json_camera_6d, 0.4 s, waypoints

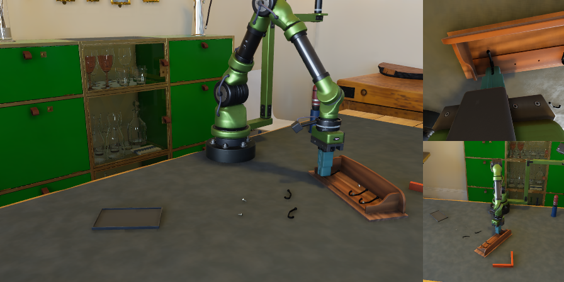R 321 85 1148, 0 96 28, 24 27 -93, 4. Camera 443, 0 -96 -29
{"arm": {"position": [0.321, 0.085, 1.148], "rotation": [0.970, -0.071, 0.231, 0.242, 0.272, -0.931], "gripper": 0.004}}

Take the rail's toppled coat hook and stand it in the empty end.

{"arm": {"position": [0.320, 0.085, 1.148], "rotation": [0.970, -0.069, 0.232, 0.242, 0.273, -0.931], "gripper": 0.028}}
